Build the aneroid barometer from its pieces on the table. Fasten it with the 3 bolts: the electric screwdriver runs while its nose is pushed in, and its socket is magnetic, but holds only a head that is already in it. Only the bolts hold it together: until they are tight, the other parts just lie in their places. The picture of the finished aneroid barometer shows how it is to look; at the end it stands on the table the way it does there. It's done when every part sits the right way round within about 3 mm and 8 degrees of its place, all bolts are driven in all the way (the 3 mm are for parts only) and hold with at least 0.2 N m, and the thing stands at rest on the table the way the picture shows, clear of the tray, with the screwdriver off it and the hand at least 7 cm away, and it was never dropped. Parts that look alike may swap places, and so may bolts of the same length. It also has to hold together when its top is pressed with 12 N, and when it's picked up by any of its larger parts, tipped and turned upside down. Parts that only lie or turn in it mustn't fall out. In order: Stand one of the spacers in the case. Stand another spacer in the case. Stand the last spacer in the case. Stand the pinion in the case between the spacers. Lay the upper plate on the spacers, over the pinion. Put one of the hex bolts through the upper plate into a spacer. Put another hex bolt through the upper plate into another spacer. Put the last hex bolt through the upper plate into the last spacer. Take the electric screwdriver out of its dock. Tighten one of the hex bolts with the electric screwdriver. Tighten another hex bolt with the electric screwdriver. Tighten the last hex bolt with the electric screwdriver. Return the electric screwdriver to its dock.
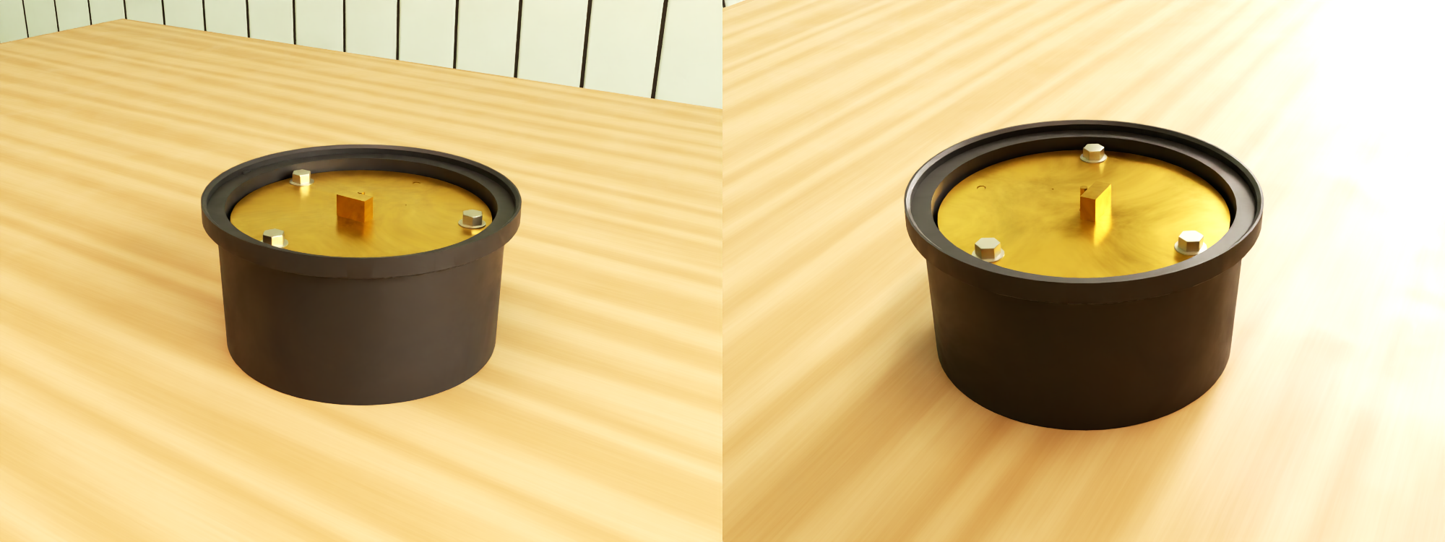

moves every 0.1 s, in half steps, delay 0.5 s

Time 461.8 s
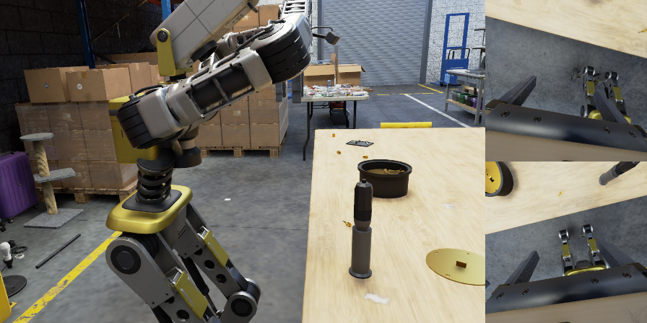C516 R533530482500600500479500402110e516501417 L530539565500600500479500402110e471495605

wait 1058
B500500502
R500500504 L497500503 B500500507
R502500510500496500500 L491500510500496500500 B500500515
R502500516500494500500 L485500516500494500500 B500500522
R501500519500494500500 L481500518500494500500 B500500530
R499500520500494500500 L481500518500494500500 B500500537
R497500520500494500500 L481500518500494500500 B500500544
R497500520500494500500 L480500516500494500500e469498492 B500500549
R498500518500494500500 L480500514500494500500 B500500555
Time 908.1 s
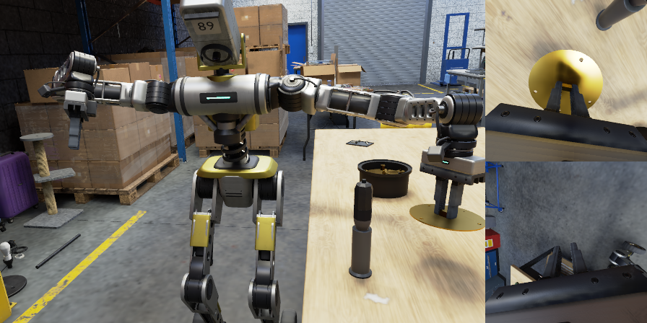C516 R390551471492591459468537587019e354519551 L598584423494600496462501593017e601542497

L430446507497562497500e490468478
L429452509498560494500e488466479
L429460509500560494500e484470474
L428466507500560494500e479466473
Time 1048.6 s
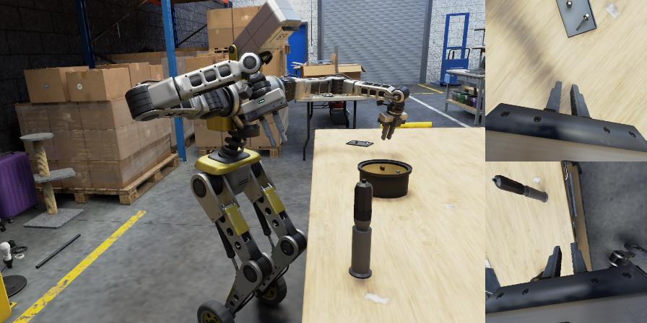C516 R520558479532590471408537516019e434527489 L656601651491594534596500526018e605540676

R515500507 L488498519 B500500554
R490500495499502498500 L506498487501504502500 B500500540
R468500482500508500500 L526500461501508502500 B500500522
R453500471500512500500 L542500440500512500500
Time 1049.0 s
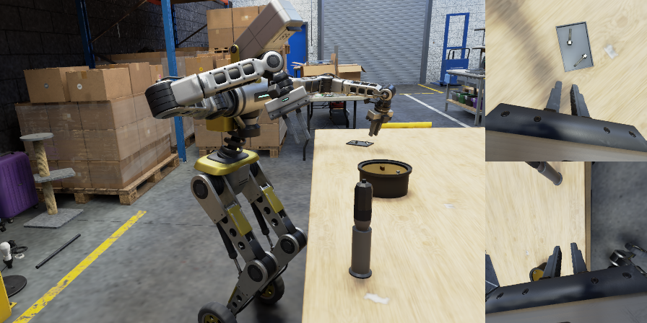C516 R541558485536591477407537500019e453525482 L646601677486594532591500542018e592540694

R450500469500514500500 L544500435500514500500e548500463
R459500477500510500500 L532500450500510500500
R479500489500506500500 L518500474500506500500
R490502497 L507502491
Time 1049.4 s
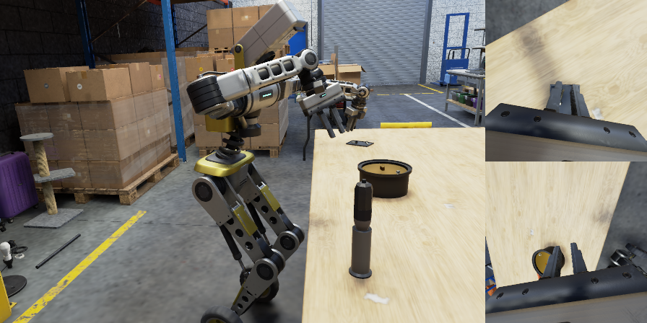C516 R563558497540590484409537482019e477524476 L630601705479594528581500559018e573539710

R497500499
hold
hold
hold
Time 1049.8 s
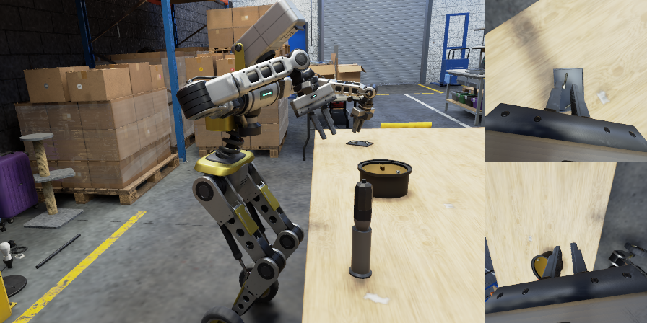C516 R555557492539590482408537489019e469526477 L637601695481594530585500553018e580539704

hold
hold
hold
hold
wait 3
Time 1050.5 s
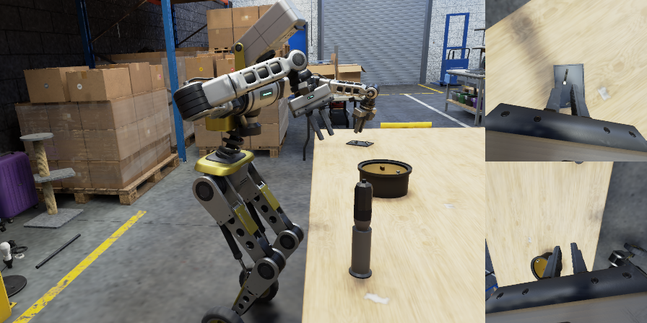C516 R554558491538591481408537490019e467527477 L638601693482594530586500552018e581540704

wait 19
L500504500
L500516500
L500528500
L500530500
L498524501
hold
hold
L500500500
hold
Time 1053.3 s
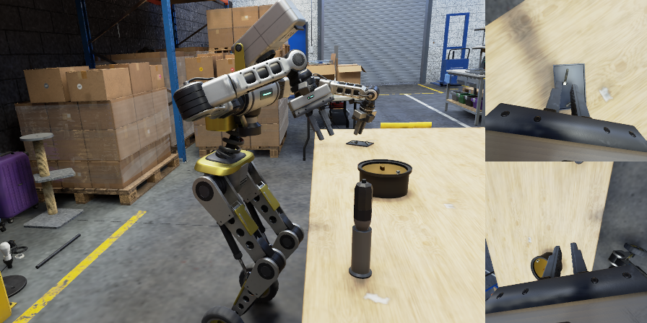C516 R554558491538591481408537490019e467527477 L638604694482594530585500552018e582540703

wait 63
L500502500
L499512503
L495532508
L492542512
L493534511
hold
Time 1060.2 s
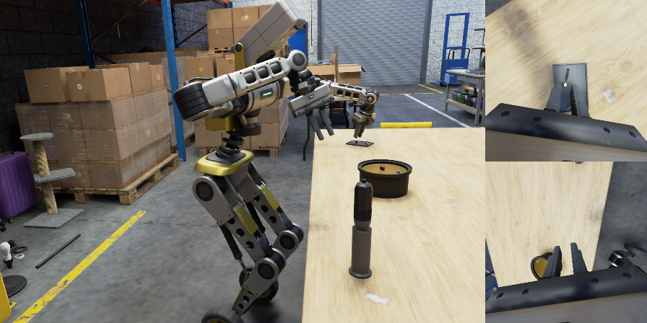C516 R554558491538591481408537490019e467527477 L637607694482594530586500552018e582541703

hold
hold
hold
hold
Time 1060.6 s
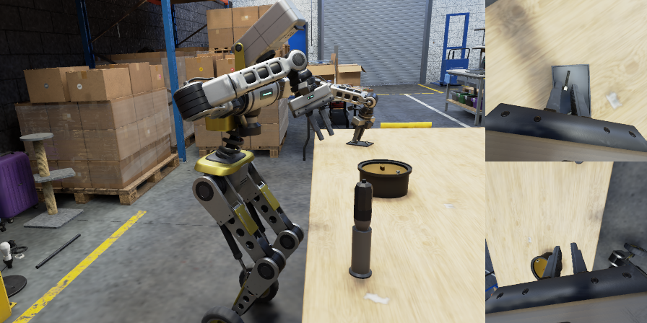C516 R554558491538591481408537490019e467527477 L636613695481594530586500552018e582542703

hold
hold
L500500500500500500497
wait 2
L500500500500500500497
hold
L500500500500500500497
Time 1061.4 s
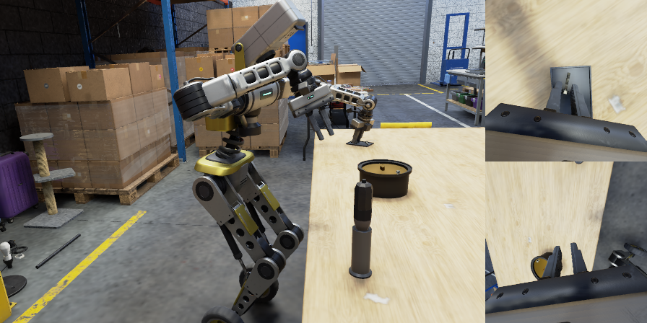C516 R554558491538591481408537490019e467527477 L636615696482594530586500552018e581542703

hold
hold
hold
hold
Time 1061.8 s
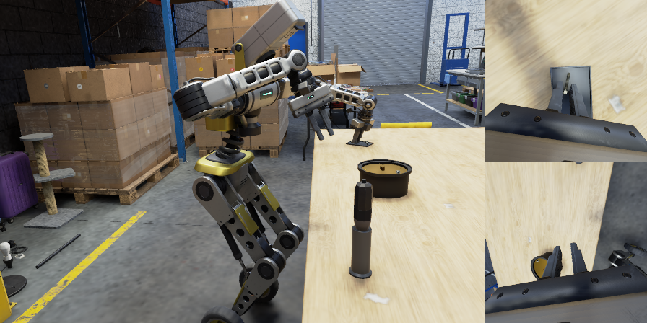C516 R554558491538591481408537490019e467527477 L636615696482594530586500552014e581542703

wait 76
L500492500
L500476500
L497454491499502498500
L493438475494504496500
L488440449487508494500
L483458419481514490500
L478474399476518488500
L474482395474518488500
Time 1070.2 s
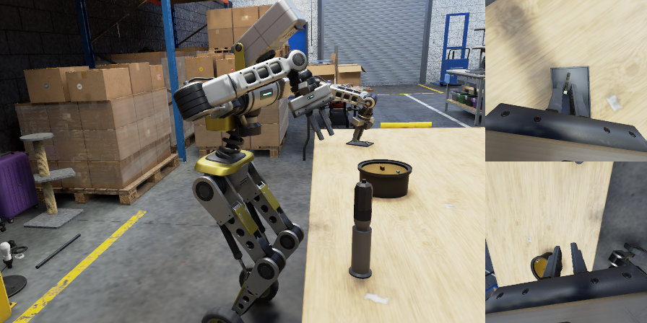C516 R554558491538591481408537490019e467527477 L636611696482594530586500552014e581542704

L473484393473518491500
L475486392473518491500
L475486392473518491500
L473486393472520493500
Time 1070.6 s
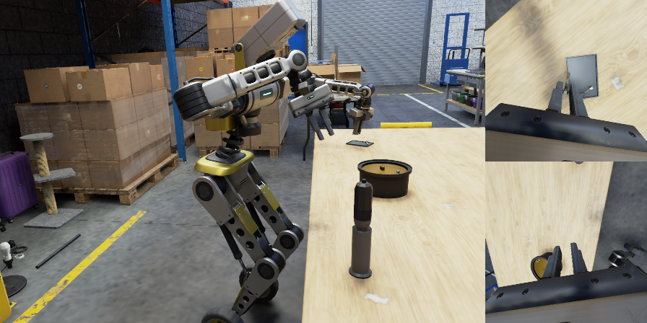C516 R554558491538591481408537490019e468527477 L633601682490597521589499545014e577539707

L473486393472520493500
L473486393472518493500
L475486392471518496500
L474486390471520498500
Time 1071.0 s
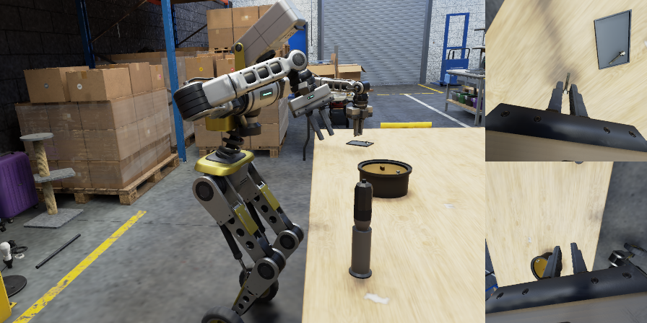C516 R554558491538591481408537490019e468527477 L628597660500600503595499532014e576539708

L475484392471518498500
L472482395471518498500e526504473
L472484395471518498500
L471486393471520498500
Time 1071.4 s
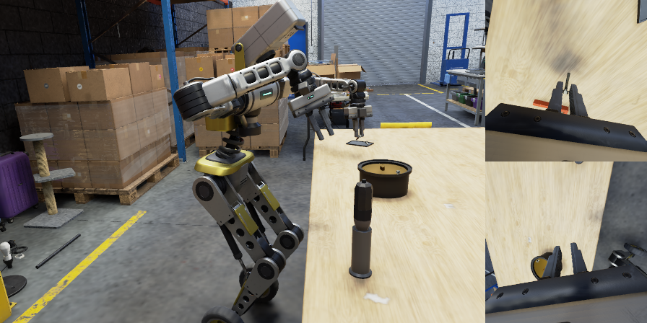C516 R554558491538591481408537490019e468527477 L622594637504598483598499519014e578539706

L472486395470520500500
L474482395471518502500e533512456
L474484395471518502500
L474484395471518502500
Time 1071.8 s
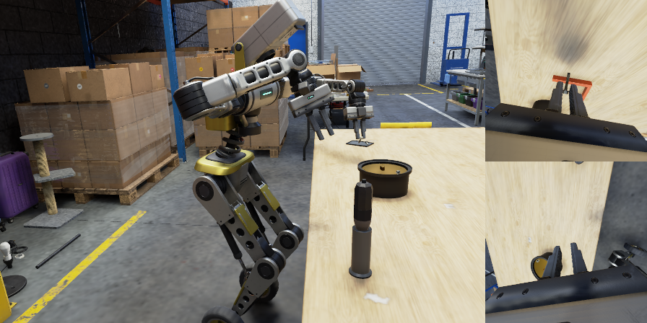C516 R554557491538590481408537490019e467526477 L616590614502593463600500505014e584541701

L474484396472518504500
L474482395472518506500
L474482395470520507500
L473484393470520507500e523530425
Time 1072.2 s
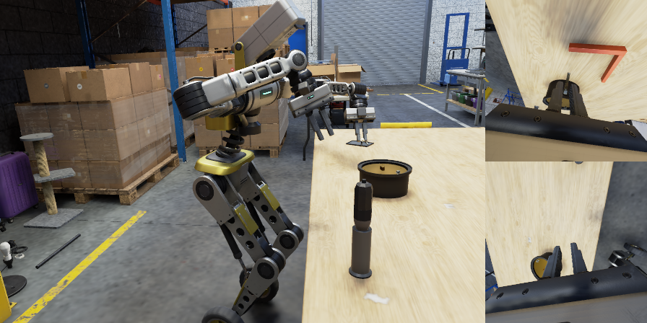C516 R553558491538591481408537490019e467526477 L611587591495583444600500491014e591544692

L473484393473518508500
L474484395474518510500
L477500410476516509500
L483530432481510507500
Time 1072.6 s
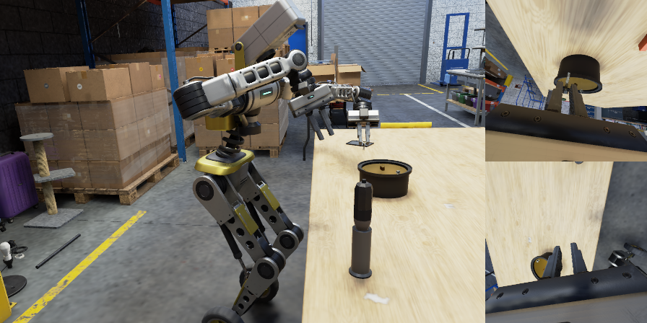C516 R554558491538591481408537490019e467526477 L605584568483570430597500477014e598549679

L491544459489506504500
L496540482
L499524496
L501510502
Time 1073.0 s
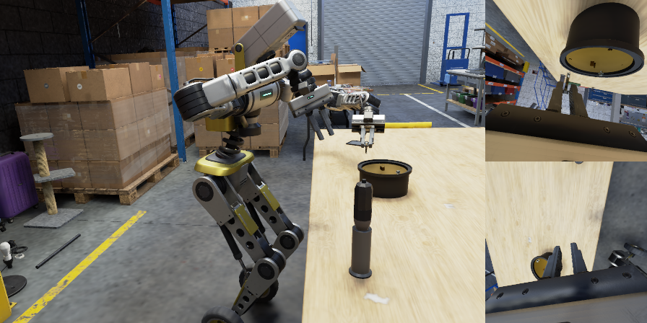C516 R553558491538590481408537490019e468527477 L599581546469553421593501463014e602556662

hold
hold
hold
hold
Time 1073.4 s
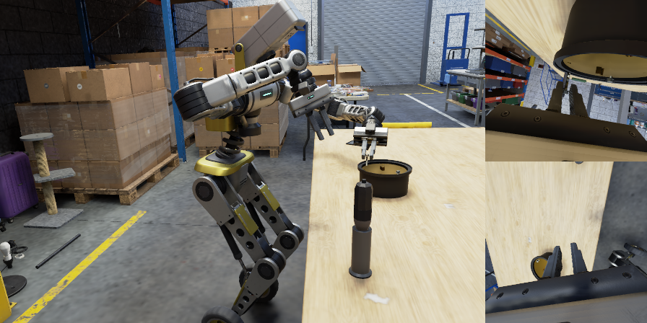C516 R554558491538591481408537490019e468527477 L597588538464547419591500460014e600565653

L500500500
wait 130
L499504503
L496510508
L497516510501502497500
hold
L498504501
hold
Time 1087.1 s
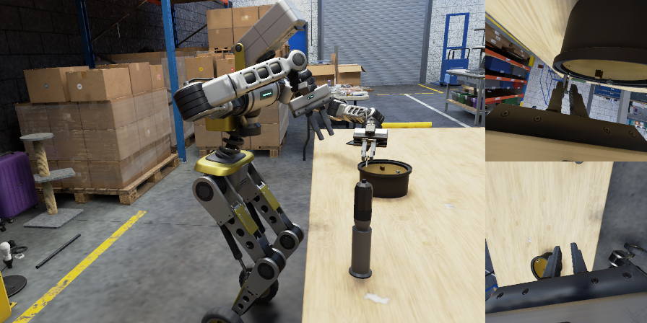C516 R554558491538591481408537490019e468527477 L598589538464547419592500460014e600565653

hold
hold
hold
hold
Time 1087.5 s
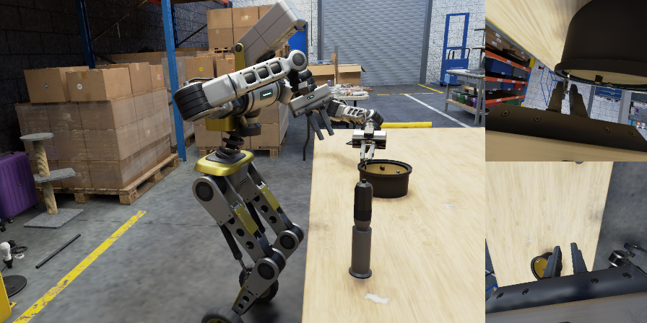C516 R554558491538591481408537490019e468527477 L597591540464547420591499459014e599566654

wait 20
R500504500 L500504500
R500510500 L500510500
R500514500e500514500 L500514500e498518501
R500514500 L500516500
R500512500 L500512500
hold
L500502500
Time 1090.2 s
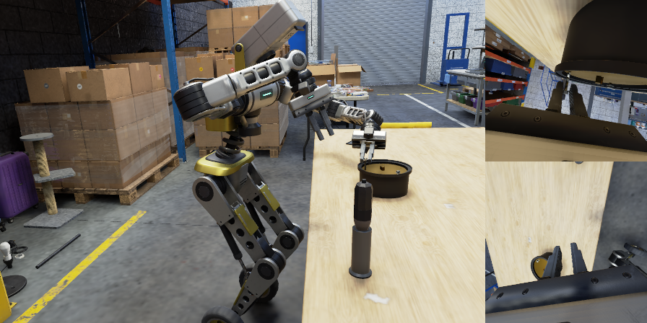C516 R554558491538590481408537490019e468527477 L597592540464548420591499459014e599566654

hold
hold
hold
hold
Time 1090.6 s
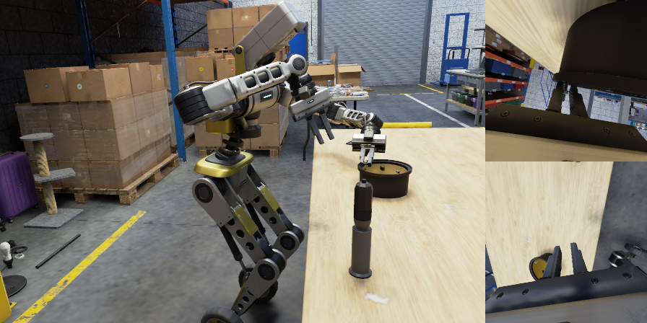C516 R554561491538590481408537490019e467529477 L597594540464548420591500459014e599569654

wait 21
L500500500500500500505
hold
hold
hold
hold
L500490500
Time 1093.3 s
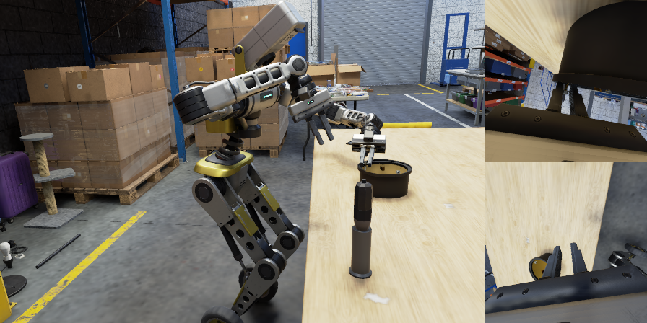C516 R553561491538591481408537490019e467529477 L597595540464548420591499459014e599569654

L500478500
L500466500
L501460502
L500464500
L500474500
